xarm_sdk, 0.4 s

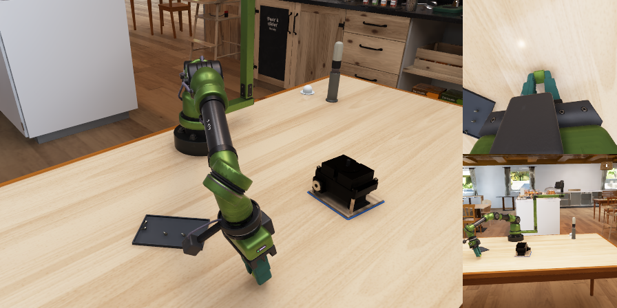R 518 -269 32, 5 28 -96, 98 -19 0, 21. Camera 875 -647 553, -66 58 -48, 66 75 0
arm.set_servo_cartesian([517.7, -269.2, 32.1, -179.9, -16.7, 79.1])
arm.set_gripper_position(189)

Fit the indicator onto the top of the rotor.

arm.set_servo_cartesian([524.5, -219.2, 64.2, -180.5, -4.9, 79.7])
arm.set_gripper_position(162)
